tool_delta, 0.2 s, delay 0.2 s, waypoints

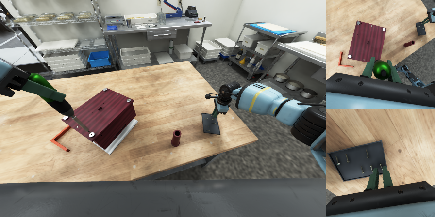R 334 565 425, 0 100 0, 12 0 99, 13. L -273 182 202, 21 90 37, 87 0 -49, 32. Base. Camera 1353, 0 77 64, 100 0 0

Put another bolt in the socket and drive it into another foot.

R500500499501500499500 L495502504500500499468 B500499500
